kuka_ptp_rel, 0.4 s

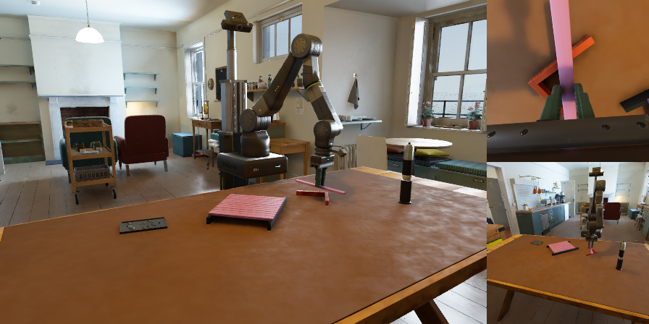R joints -14 50 100 -3 34 2, 488 34 69, -5 -5 -100, 26 -96 3, 19. Torso joints 490. Base. Camera 1463 -921 415, -84 51 -19, 52 85 -1

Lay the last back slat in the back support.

PTP_REL {A1 11.55, A2 -0.54, A3 0.26, A4 -2.67, A5 0.84, A6 -14.09}
GRIP(0.2)
